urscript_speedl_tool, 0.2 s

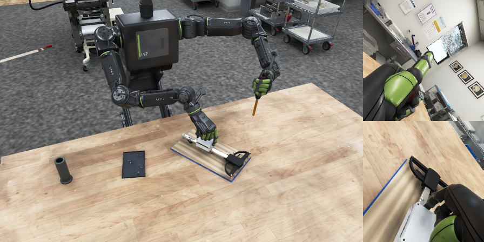R 114 842 937, -1 100 -2, 80 0 -61, 42, tips 15 8 125, 15 86 125, 6 45 63, -10 43 56, -22 42 51. L 277 588 1004, -92 -13 -37, -38 9 92, 0, tips 68 -94 80, 22 -40 78, 5 -33 69, -11 -31 66, -28 -43 75. Base. Camera 907, 0 62 79, 100 -1 0

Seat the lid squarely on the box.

speedl(in_tool([0.002, 0.000, 0.012, 0.02, -0.06, 0.00]), a=5) # right
rq_move(183) # right
set_thumb([0.000, 0.000, 0.000]) # right
set_index([0.000, 0.000, 0.000]) # right
set_middle([0.000, 0.000, 0.000]) # right
set_ring([0.000, 0.000, 0.000]) # right
set_little([0.000, 0.000, 0.000]) # right
speedl(in_tool([0.000, 0.000, 0.000, 0.00, 0.00, 0.00]), a=5) # left
rq_move(255) # left
set_thumb([0.000, 0.000, 0.000]) # left
set_index([0.000, 0.000, 0.000]) # left
set_middle([0.000, 0.000, 0.000]) # left
set_ring([0.000, 0.000, 0.000]) # left
set_little([0.000, 0.000, 0.000]) # left
set_base([0.000, 0.000, 0.00])
